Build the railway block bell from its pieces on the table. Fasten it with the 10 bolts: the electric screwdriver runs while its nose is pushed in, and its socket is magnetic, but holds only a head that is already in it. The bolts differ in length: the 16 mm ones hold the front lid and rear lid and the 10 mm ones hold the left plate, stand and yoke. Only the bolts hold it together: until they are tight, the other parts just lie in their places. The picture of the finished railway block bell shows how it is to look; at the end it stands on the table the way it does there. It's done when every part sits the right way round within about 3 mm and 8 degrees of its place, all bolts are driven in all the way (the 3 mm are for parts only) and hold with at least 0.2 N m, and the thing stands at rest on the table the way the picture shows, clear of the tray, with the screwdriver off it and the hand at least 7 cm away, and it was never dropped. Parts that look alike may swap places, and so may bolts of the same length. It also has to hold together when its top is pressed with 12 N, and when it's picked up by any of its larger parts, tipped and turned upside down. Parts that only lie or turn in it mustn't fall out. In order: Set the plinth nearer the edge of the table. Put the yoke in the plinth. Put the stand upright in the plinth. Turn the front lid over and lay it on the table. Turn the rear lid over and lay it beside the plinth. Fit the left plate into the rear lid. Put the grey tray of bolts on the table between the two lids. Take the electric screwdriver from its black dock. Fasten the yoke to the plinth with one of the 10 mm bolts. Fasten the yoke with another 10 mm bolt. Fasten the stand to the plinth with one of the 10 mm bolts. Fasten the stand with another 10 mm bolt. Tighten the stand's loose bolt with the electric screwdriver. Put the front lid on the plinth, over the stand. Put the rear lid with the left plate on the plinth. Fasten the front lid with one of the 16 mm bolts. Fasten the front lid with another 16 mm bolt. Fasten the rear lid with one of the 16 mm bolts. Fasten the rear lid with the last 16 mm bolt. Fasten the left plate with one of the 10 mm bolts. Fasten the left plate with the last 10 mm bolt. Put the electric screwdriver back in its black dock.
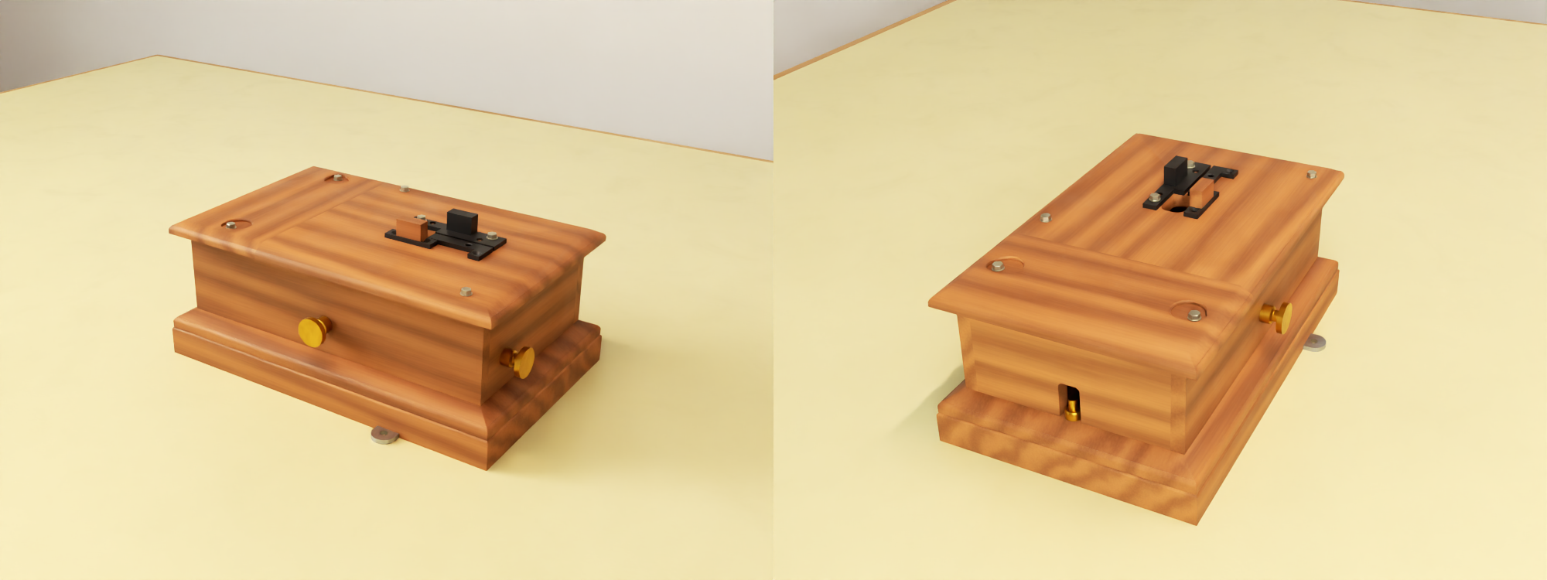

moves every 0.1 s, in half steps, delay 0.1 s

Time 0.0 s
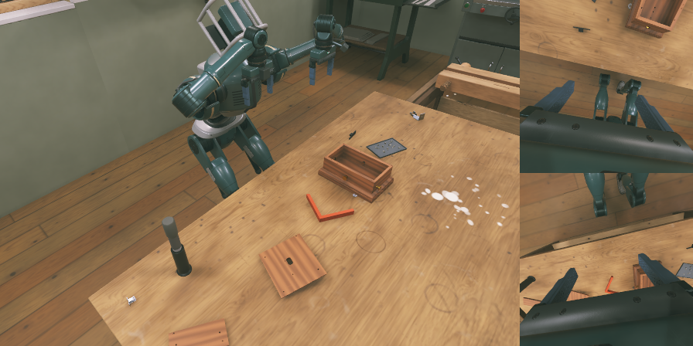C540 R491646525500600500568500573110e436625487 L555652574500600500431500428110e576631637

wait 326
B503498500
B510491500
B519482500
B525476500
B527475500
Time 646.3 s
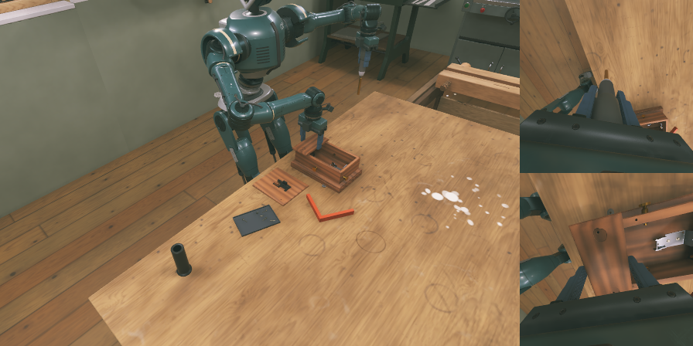C540 R542704532500600502571501429074e475647498 L607654611500600501528501404035e602619683

R500504500
hold
hold
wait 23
R498502499500500500514
R498502499500500500508
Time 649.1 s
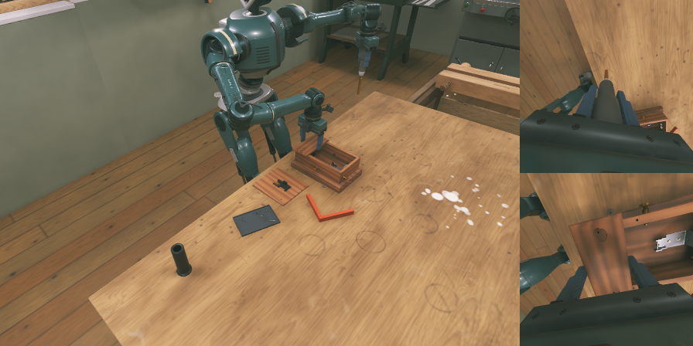C540 R542705532500600501571501429074e475647498 L607654611500600501528501404035e602619683

R500502500
hold
hold
hold
R500498500
R500492500
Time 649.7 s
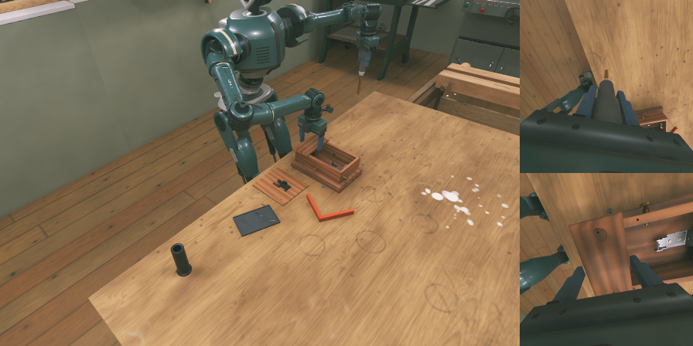C540 R542705532500600501571501429082e475647498 L607654611500600501528501404035e602619683

R500482500
R500472500
R500468500
R500474500
R501482498
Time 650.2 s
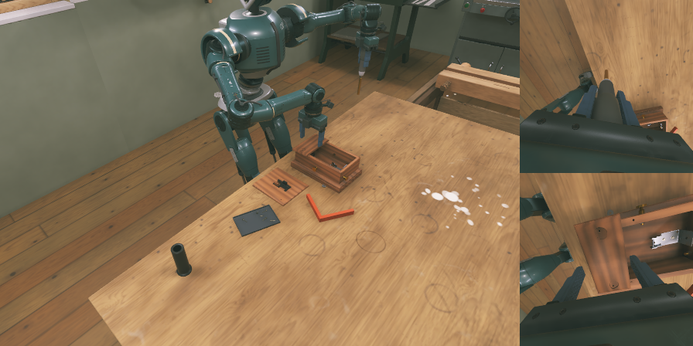C540 R542699532500600501571501429082e475645497 L607654611500600501528501404035e602619683

R501490498
R498496499
hold
hold
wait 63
R500500500500500500496
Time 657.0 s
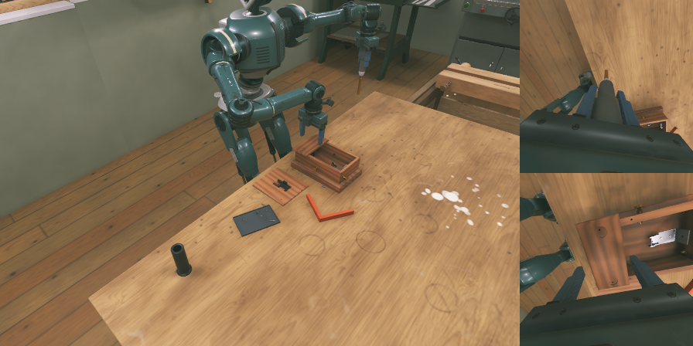C540 R542698532500600501571501429082e475644497 L607654611500600501528501404035e602619683

R495500496500506500500
R488500488500512500486
R476502476500524500500
R466502465500534500482
R458504457499540502500
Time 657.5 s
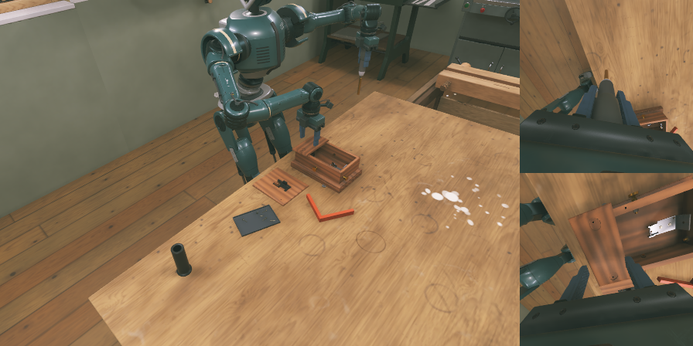C540 R537698527500600501558501419057e469644495 L607654611500600501528501404035e602619683

R456504456499544502481
R456504456500546500500
R454504455500544500484
R452504452499546502500
R450506451499550502488
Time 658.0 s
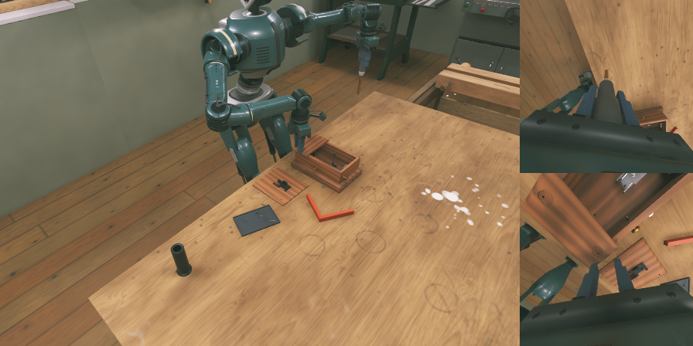C540 R525699515500600501521501402026e454643493 L607654611500600501528501404035e602619683

R446506445500556500500
R439506440500560500500
R437504436497562501500
R439506440497560501500
R449514448498558499500
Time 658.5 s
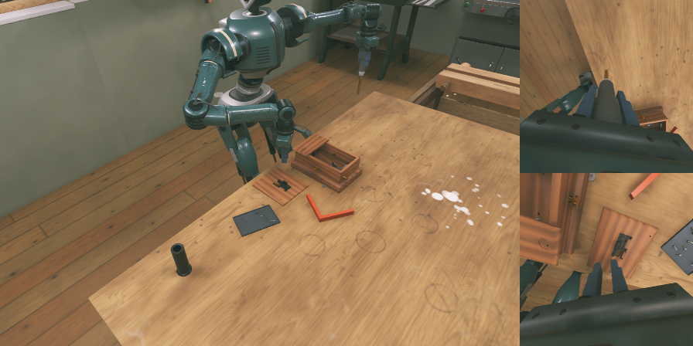C540 R512700501500600500472500404017e439641494 L607654611500600501528501404035e602619683

R461526460500554500503
R478542475500550500500
R492556490499544502495
R496558498500530500500
R497550501498516499500
